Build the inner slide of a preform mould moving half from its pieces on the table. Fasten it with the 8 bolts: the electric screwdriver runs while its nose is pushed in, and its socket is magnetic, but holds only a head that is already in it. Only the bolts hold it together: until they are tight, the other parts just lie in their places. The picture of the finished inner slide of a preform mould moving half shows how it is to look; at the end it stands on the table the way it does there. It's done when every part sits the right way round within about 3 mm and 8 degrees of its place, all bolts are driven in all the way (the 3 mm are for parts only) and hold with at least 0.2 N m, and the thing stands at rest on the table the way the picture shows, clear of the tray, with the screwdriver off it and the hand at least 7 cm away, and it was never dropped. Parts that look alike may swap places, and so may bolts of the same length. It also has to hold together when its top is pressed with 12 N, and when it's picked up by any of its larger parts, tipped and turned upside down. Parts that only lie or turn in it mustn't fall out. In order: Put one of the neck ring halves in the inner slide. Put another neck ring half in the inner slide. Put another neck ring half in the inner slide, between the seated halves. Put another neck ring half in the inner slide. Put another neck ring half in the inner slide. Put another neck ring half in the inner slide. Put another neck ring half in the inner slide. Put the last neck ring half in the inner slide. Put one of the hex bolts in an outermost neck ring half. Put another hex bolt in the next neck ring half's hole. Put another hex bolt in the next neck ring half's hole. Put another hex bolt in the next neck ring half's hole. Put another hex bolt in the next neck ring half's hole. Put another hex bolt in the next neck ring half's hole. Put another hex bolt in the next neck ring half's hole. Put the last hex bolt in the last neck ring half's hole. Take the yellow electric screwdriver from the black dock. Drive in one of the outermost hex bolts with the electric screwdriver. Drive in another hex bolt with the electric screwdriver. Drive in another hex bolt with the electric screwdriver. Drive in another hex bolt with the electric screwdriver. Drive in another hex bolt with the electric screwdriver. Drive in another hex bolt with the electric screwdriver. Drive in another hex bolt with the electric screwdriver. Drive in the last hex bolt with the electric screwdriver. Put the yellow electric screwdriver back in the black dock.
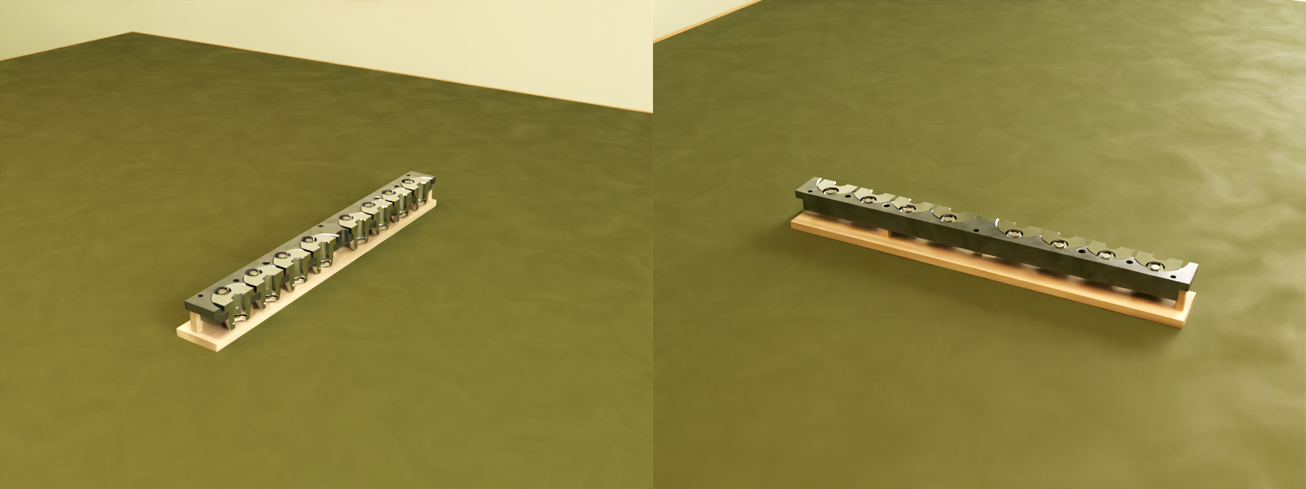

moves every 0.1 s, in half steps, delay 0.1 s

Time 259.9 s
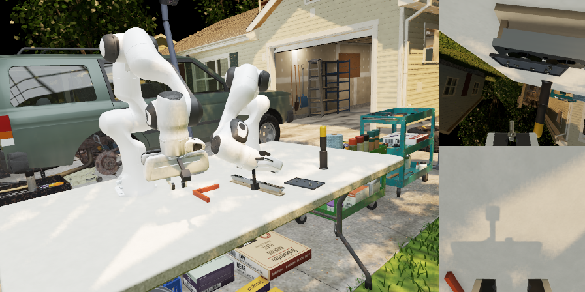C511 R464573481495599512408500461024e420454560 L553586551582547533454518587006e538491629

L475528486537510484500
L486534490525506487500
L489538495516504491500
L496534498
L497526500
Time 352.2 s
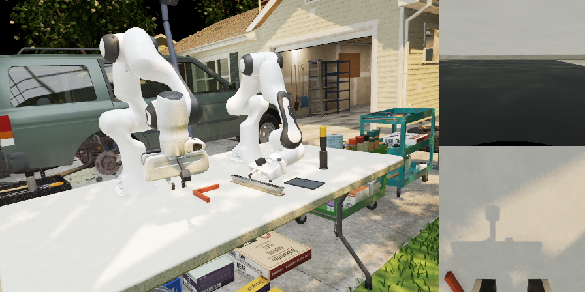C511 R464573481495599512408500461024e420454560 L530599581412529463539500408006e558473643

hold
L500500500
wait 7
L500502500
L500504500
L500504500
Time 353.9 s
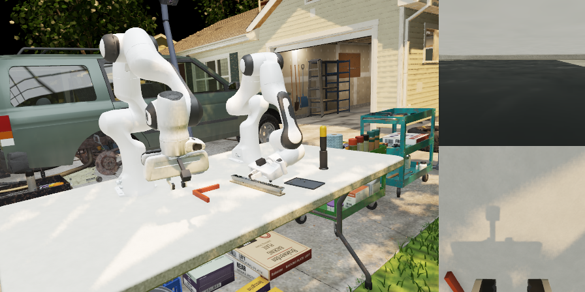C511 R464573481495599512408500461024e420454560 L530599581412529463539499408006e558474642

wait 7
L501504502
L501500502
L501498502
hold
L502500499
L500502500
L500504500
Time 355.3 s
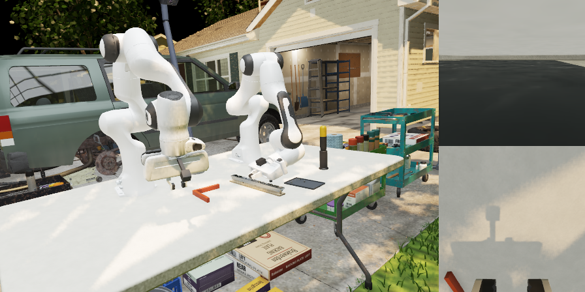C511 R464573481495599513408500461024e420454560 L530599582412529463539500408006e558473642

L500506500
hold
hold
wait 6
L500500500500500500505
hold
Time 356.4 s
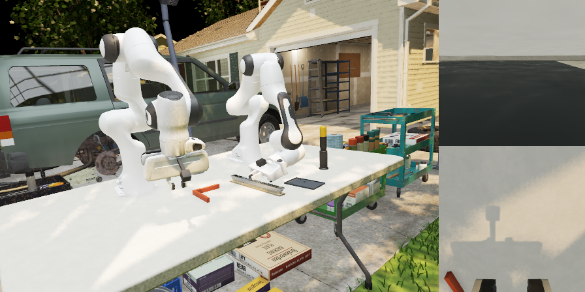C511 R464573481495599513408500461024e420454560 L530600582412529463539500408006e558474642

hold
hold
hold
hold
hold
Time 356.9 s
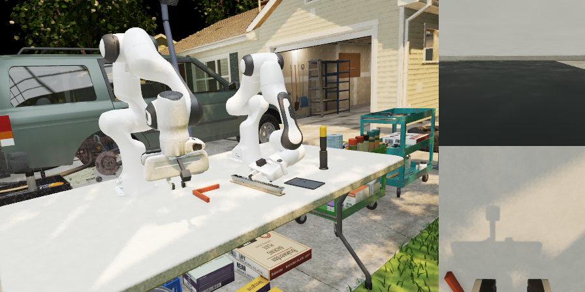C511 R464573481495599513408500461024e420454560 L530600582412529463539500408011e558474642

hold
hold
hold
hold
hold
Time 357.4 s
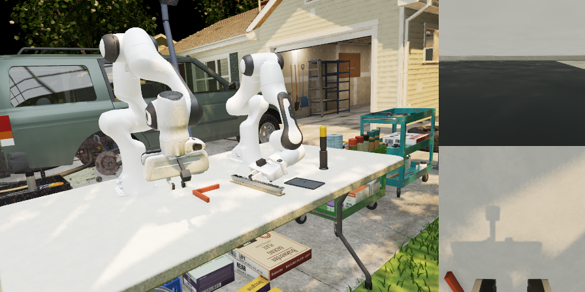C511 R464573481495599513408500461024e420454560 L530600582412529463539500408011e558474642

hold
hold
hold
hold
hold
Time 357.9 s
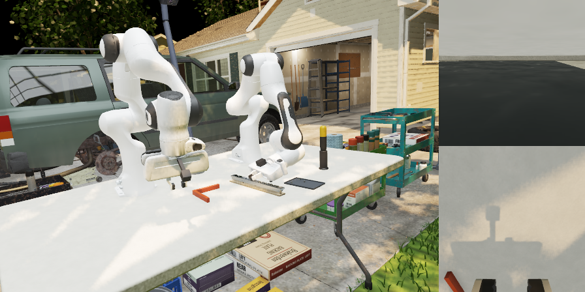C511 R464573481495599513408500461024e420454560 L530600582412529463539500408011e558474642

hold
hold
hold
hold
hold
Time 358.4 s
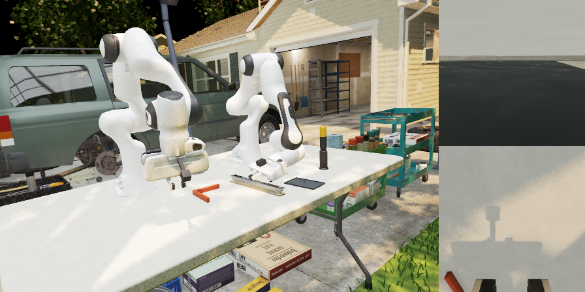C511 R464573481495599513408500461024e420454560 L530600582412529463539500408011e558474642

hold
hold
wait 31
L499494498
L500482500
L501468504498502497500
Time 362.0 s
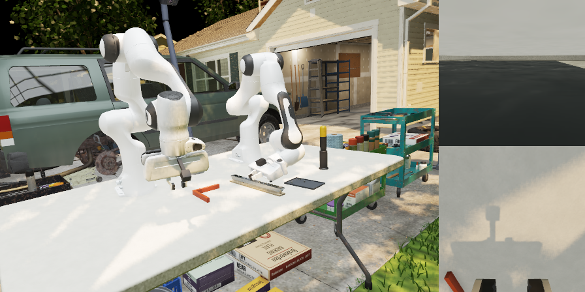C511 R464573481495599513408500461024e420454560 L530599582412529463539500408011e558474642

L504460517493504490500
L511454529485510482500
L517452545475516471500
L521454551469520463500
L522460553467524460500
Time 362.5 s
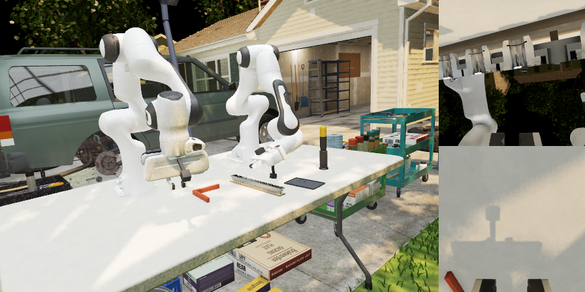C511 R464573481495599513408500461024e420454560 L533588589415538465530481406011e555463653

L523468550467528460500
L522472548467530460500
L522474546468532461500
L521476544470534460500
L522478541471534462500
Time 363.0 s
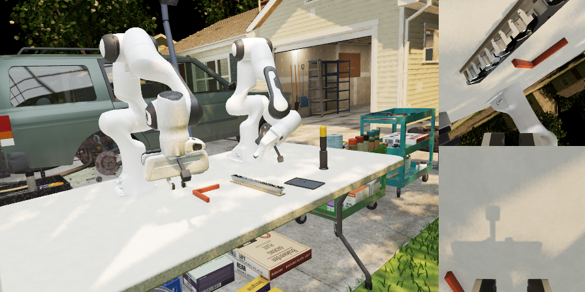C511 R464573481495599513408500461024e420454560 L539580602424558471494448415011e551451672

L523478540472536464500
L525480539473540465500
L525480539473542465500
L525480539474542467500
L525482536475542468500
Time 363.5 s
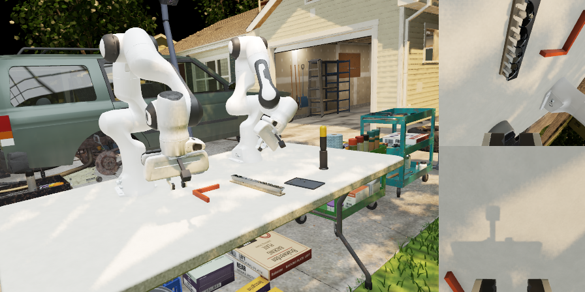C511 R464573481495599513408500461024e420454560 L545574612436574478449438441011e547446690

L527484535477544470500
L527484532478546472500
L528484529479548473500
L527488528482548474500e498502546
L526490523483546475500
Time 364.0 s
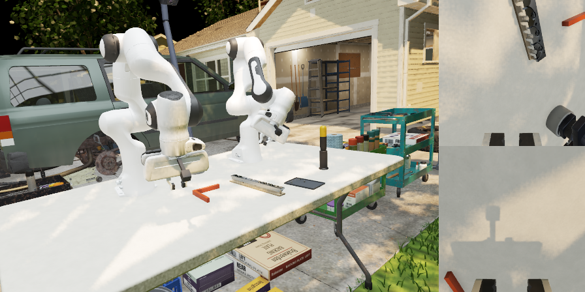C511 R464573481495599513408500461024e420454560 L552570621449584484417447482011e544445706

L525490522485544479500
L525490519485544479500
L526492516485548479500
L529494514486552480500
L529496509488554479500
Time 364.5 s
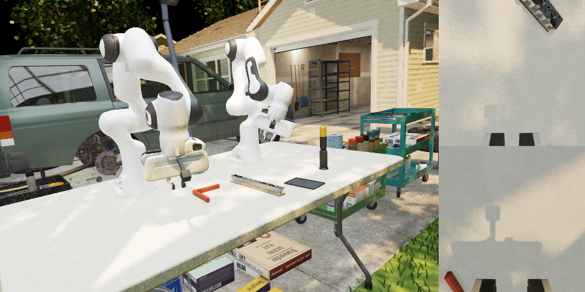C511 R464573481495599513408500461024e420454560 L558568626461592490410465527011e543446715

L528496505489552481500
L527498503490554482500
L527500500489554484500
L528502498490554485500
L527504493492554486500
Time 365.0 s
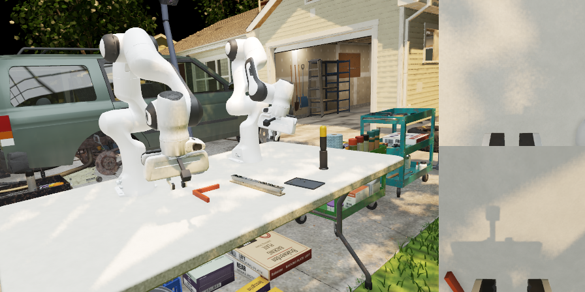C511 R464573481495599512408500461024e420454560 L566567627473596496432484571011e543446716

L526506489492556486500
L526508484494556487500
L526510482495556489500
L524512478495556489500
L523514477496556491500
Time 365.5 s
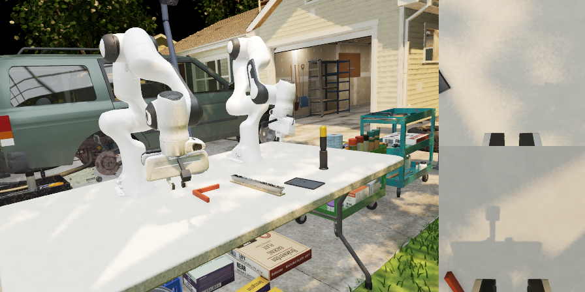C511 R464573481495599512408500461024e420454560 L573569623484599502476495597011e546445709

L524514471496556491500
L521516468497556492500
L520518466498556494500
L521520463498558494500
L521520461499558496500
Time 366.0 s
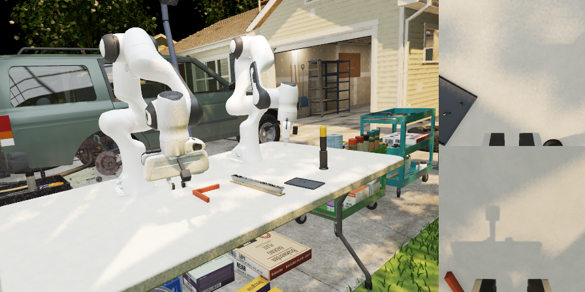C511 R464573481495599512408500461024e420454560 L579573615492600505528497596011e549445697

L519522457499556496500
L518524456498556497500
L515524455499558498500
L515526455500558500500
L514528454502558499500
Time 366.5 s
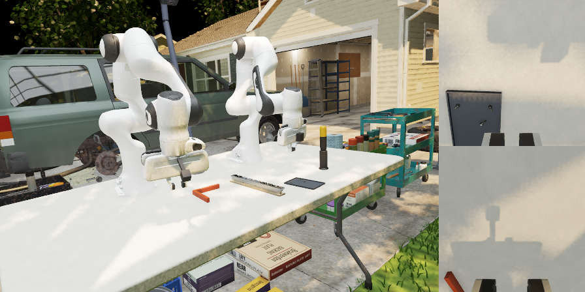C511 R464573481495599512408500461024e420454560 L583579604498600507574497567011e551448681

L515530452502556499500
L514530451500558500500
L513532449500558503500
L514536446500556503500
L514542444500554503500
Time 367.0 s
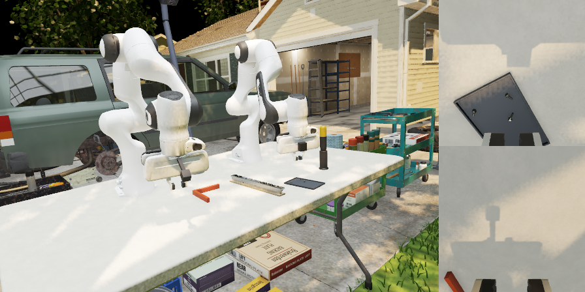C511 R464573481495599512408500461024e420454560 L587587591501600509598497519011e553455665

L513546445501548502500
L510544451501538502500
L506542464500526503500e529534465
L506538477498516501500
L502532489e526520484
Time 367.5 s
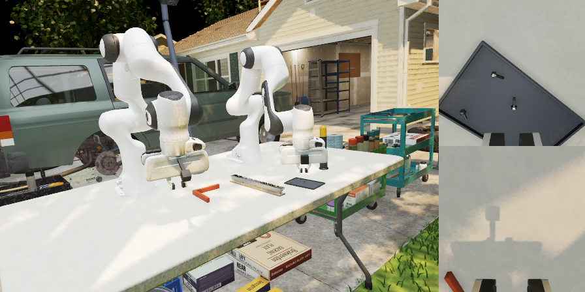C511 R464573481495599512408500461024e420454560 L590599579502600510599500483011e559465652

L499520496
L503510500
hold
hold
hold
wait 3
